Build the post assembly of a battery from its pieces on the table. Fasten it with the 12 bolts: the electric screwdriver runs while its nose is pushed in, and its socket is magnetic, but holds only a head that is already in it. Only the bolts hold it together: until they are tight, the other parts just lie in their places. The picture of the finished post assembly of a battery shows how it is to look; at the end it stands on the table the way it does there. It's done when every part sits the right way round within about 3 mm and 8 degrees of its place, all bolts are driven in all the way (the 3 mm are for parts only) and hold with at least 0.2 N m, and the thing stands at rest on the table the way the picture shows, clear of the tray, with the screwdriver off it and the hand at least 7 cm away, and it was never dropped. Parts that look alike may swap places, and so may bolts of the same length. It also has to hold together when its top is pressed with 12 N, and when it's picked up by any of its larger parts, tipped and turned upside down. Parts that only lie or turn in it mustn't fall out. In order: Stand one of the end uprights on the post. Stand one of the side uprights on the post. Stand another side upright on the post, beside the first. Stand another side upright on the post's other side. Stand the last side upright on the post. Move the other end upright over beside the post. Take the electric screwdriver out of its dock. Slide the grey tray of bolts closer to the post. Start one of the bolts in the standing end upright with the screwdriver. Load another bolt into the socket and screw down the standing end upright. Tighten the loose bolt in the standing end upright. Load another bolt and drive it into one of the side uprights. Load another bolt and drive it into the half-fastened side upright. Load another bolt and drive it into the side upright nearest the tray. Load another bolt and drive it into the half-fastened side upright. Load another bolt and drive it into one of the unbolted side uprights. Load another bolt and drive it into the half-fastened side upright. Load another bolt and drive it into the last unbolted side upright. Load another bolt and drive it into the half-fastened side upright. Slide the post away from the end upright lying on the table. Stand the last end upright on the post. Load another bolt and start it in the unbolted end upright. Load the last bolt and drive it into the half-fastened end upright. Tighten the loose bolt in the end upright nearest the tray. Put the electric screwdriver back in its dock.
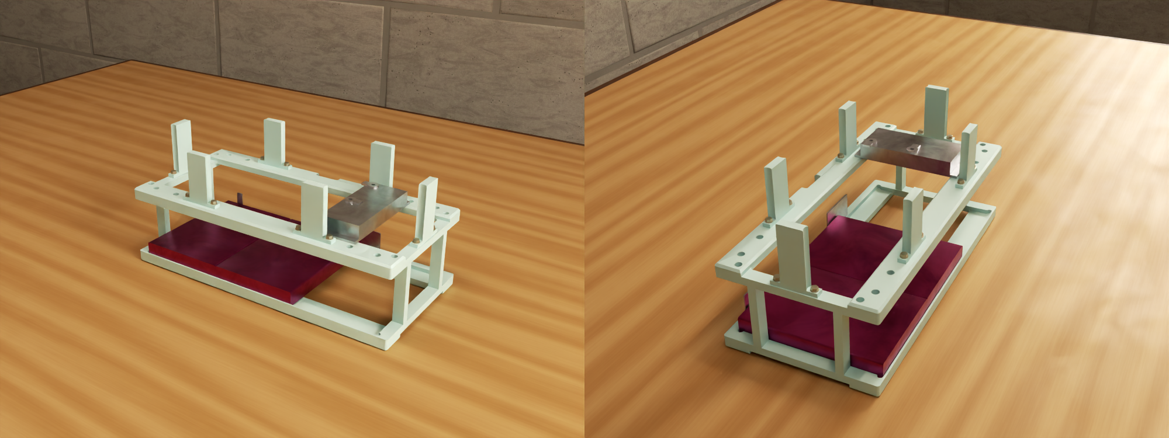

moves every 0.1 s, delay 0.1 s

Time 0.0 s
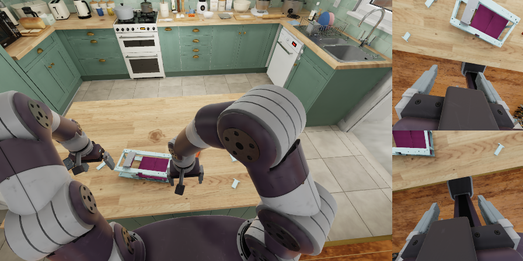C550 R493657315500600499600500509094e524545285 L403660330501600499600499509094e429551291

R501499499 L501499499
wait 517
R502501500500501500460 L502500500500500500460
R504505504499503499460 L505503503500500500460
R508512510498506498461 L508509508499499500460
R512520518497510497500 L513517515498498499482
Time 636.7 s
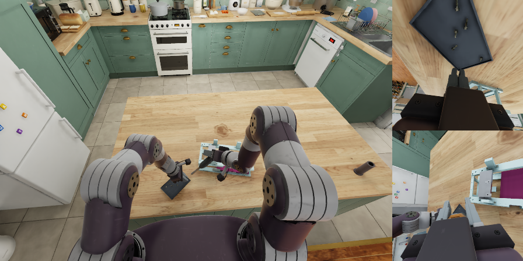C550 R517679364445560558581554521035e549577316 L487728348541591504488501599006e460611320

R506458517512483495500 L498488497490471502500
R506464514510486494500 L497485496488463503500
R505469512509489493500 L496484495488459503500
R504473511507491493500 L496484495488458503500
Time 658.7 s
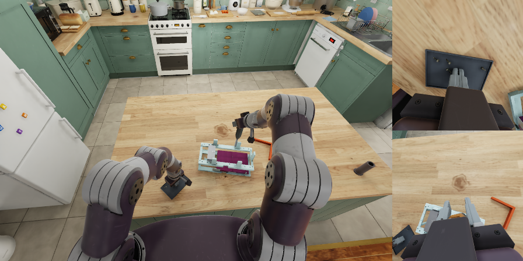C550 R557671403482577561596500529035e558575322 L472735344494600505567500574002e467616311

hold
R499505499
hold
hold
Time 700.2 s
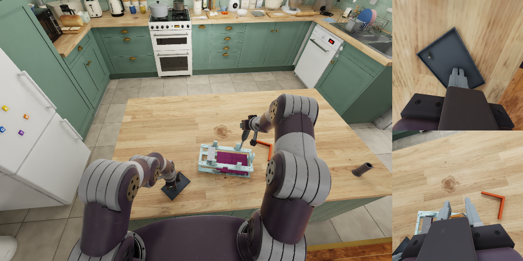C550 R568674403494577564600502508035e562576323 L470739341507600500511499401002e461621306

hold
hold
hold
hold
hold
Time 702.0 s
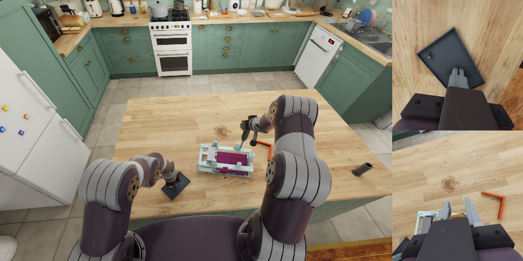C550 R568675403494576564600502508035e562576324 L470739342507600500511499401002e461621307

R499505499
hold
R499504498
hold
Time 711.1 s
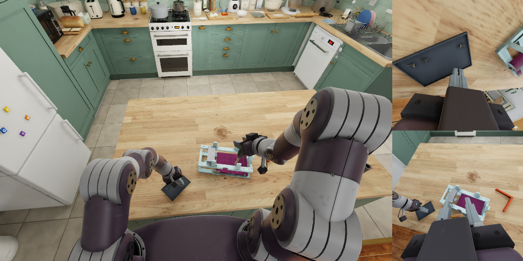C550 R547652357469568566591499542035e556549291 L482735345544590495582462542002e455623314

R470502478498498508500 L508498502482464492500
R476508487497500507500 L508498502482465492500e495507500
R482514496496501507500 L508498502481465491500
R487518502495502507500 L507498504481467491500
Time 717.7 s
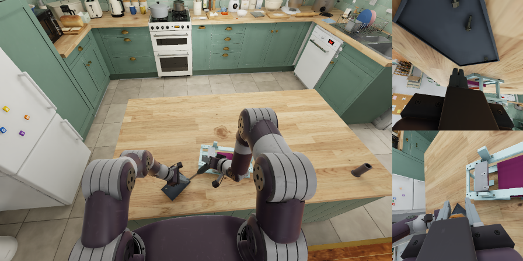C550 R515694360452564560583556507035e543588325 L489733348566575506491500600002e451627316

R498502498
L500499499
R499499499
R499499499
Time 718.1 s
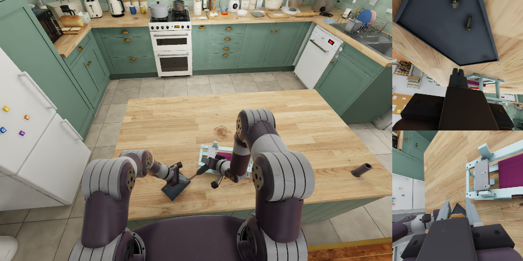C550 R514695360452564560583556507035e542589325 L489733348566575506491500600002e451627316

hold
hold
hold
hold
hold
hold
hold
hold
hold
hold
hold
hold
hold
hold
hold
hold
hold
hold
hold
R499499499
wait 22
R499498499
R498498499
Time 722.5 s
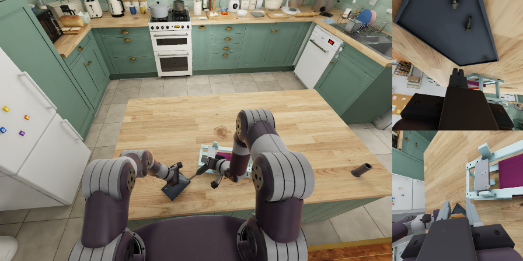C550 R514695360452564560583555507035e542589325 L489733348566575506491500600002e451627316

hold
hold
hold
R499498498
hold
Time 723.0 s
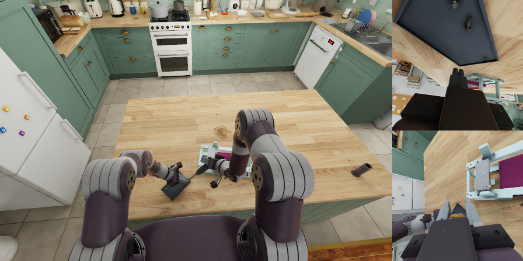C550 R513695360452564560583555507035e542589325 L489733348566575506491500600002e451627316

hold
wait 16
R499499499
R498500499
R497502499
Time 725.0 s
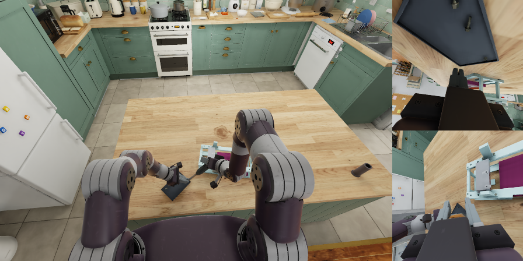C550 R513695360452564560583555507035e541589325 L489733348566575506491500600002e451627316

R497503498
R497502498
R497502498
hold
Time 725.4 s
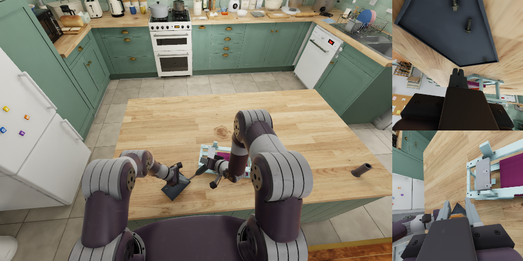C550 R513696360452564560583555507035e541590325 L489733348565575506491500600002e451627316

R498501499
R498500499
R500498499
R500497499
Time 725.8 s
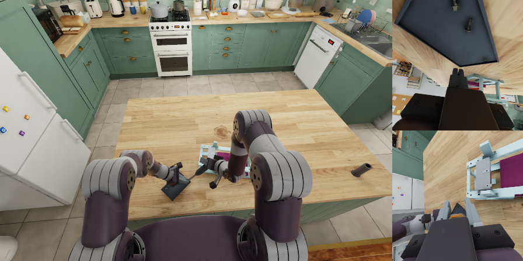C550 R512696360452564560583555508035e541590326 L489733348566575506491500600002e451627316

R500497498
R500497498
hold
hold
hold
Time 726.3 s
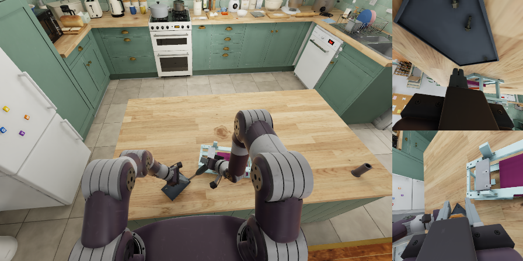C550 R513695360452564560583555507035e541590325 L489733348566575506491500600001e451627316

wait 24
L501500499500500500514
L501500499500500500507
hold
hold
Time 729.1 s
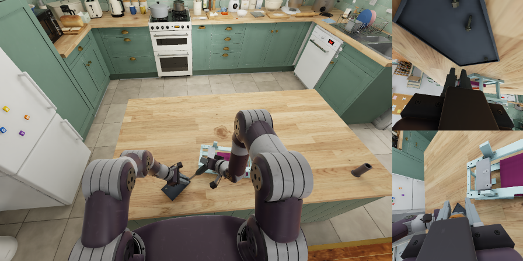C550 R513695360452564560583556507035e541590325 L489733348566575506491500600006e451627316

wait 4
R502496499
R505491499
R510485501500500499500
R514481502500500497500
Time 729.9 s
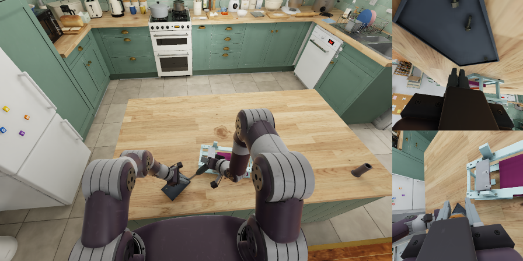C550 R514693360452564560583555507035e543586324 L489733348566575506491500600006e451627316

R516482503501501495500 L498498498499500501500
R514485504502501494500 L495498497496500503500
R512488504501500493500 L491497495492500506500
R513488504501500492500 L486496492487500510500
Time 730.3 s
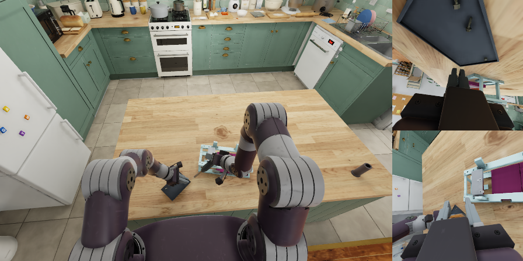C550 R520687362457566561587550508035e545580322 L488733348565576504491503600006e451626317

R513488504501501492500 L482496491484499514500
R513488504501501493500 L480497490484499517500
R514487504501500493500 L479498490486499520500
R514487504501500492500 L478499491488499522500
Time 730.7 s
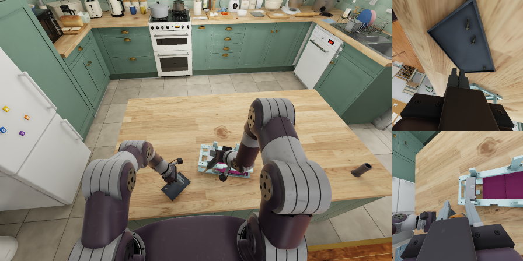C550 R526683364465570562592539508035e546574318 L481732344550586487487522597006e452620322

R514488504501500492500 L477500492491498524500
R514487505501500493500 L478501492493498525500
R514486505501500493500 L478500493495498525500
R514486504501501492500 L478500493498498525500
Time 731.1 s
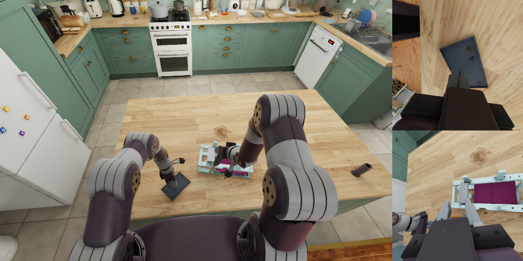C550 R532678366473573563596527509035e548568315 L471732341519595475475530592006e458615325

R515486504500501492500 L479501494501499525500
R516486504500500493500 L480504495503500524500
R516486504501500493500 L481506496505500523500
R516485504500501492500 L482506497507500522500
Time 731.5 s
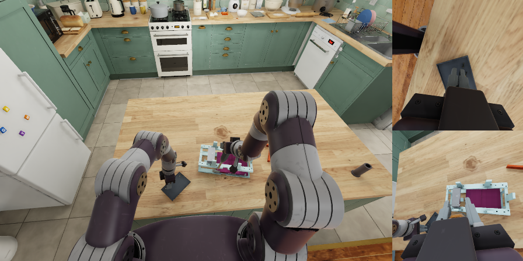C550 R539673369482575563598516509035e549563311 L462733339486596474464519591006e465615325

R517484505500501492500 L486505498507500517500
R517484506500500492500 L491503498505501511500
R519491504500500493500 L495501499503501507500
R521504502500501495500 L497500498
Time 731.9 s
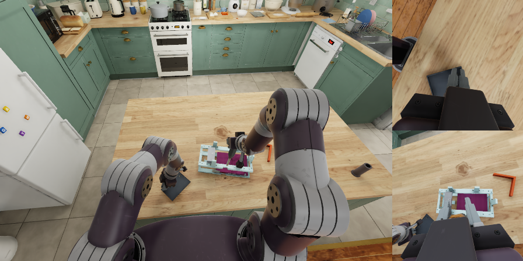C550 R546667371491577563600504509035e550559307 L456736338463591482461502592006e471619323

R518512500 L499500498
R510513499
R504509498
R500503498500500499500
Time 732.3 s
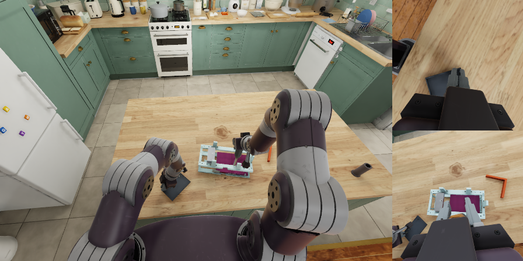C550 R554672372495577564600500508035e553563310 L455736338460590483462500592006e471619322

hold
R499498498
hold
hold
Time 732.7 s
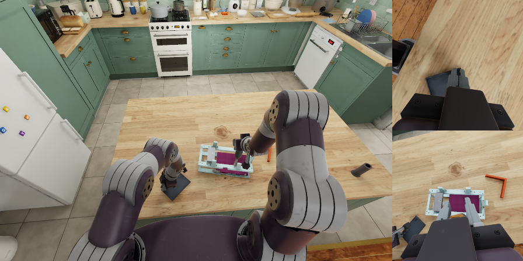C550 R554672372495577564600499508035e553563310 L456736338460590483462500592006e472619322

hold
hold
L499499499
hold
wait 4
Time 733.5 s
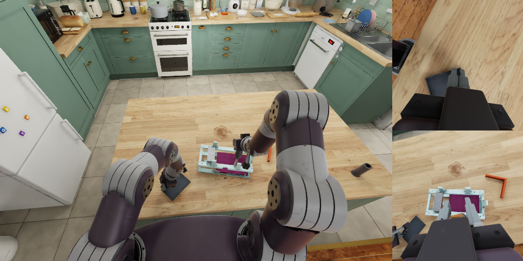C550 R554672372495577564600499508035e553563310 L455736338460590483462500592006e472619322

hold
hold
hold
hold
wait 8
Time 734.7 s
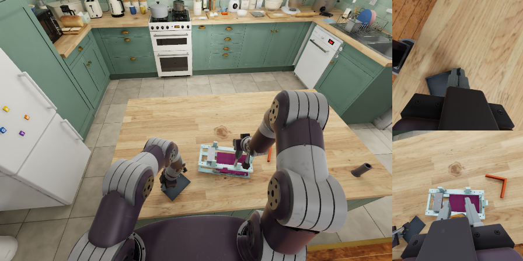C550 R554672372495577564600499508035e553563310 L455736338460590483462500592006e472619322

hold
hold
hold
hold
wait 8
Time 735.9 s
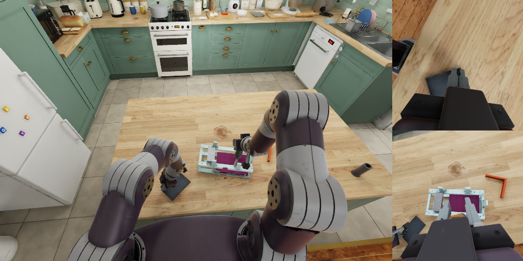C550 R554672372495577564600499508035e553563310 L455736338460590483462500592006e472619322

hold
L499500499
L499501499
L500502500501501500500
L500503500501502499500
L499503499
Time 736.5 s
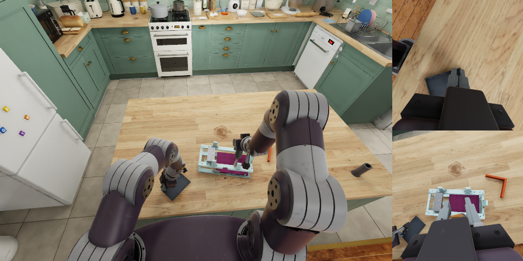C550 R554672372495577564600499508035e553563310 L455737338460590484462500593006e472620322

L499503499
L500503499500500500500
L500502499
L499501499
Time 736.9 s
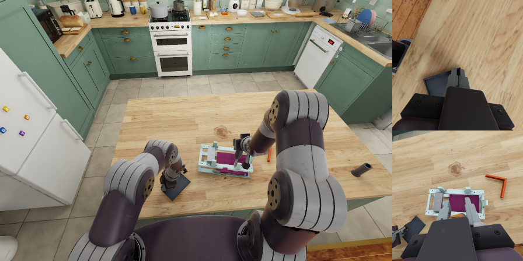C550 R554672372495577564600499508035e553563310 L455738338460590484463500593006e472622322

L499501499
hold
L500500499
L500501499
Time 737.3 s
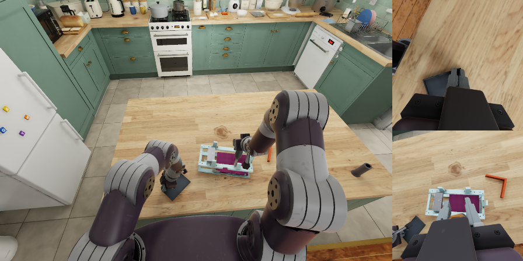C550 R554672372495577564600499508035e553563310 L455739338460590484463500593006e471622322

L499499499
hold
hold
hold
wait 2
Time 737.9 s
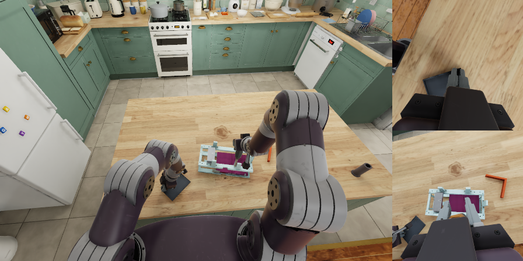C550 R554672372495577564600499508035e553563310 L455739338460590484463500593006e471622322

hold
hold
L500500499500500500494
hold
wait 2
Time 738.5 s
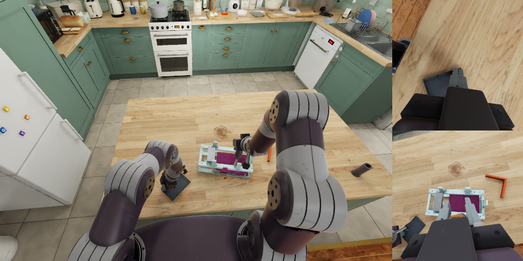C550 R554672372495577564600499508035e553563310 L455739338460590484463500593001e472622322

hold
hold
hold
hold
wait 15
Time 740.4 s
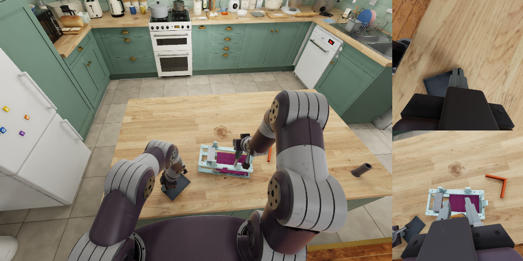C550 R554672372495577564600499508035e553563310 L455739338460590484463500593002e472622322

hold
hold
hold
hold
hold
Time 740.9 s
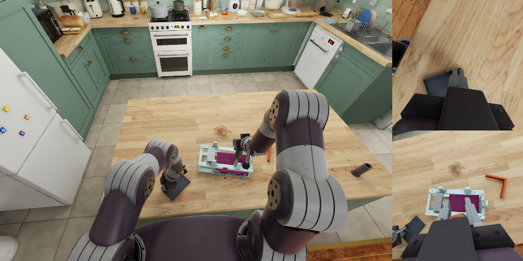C550 R554672372495577564600499508035e553563310 L455739338460590484463500593002e472622322

hold
hold
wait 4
R500498498
R501499499
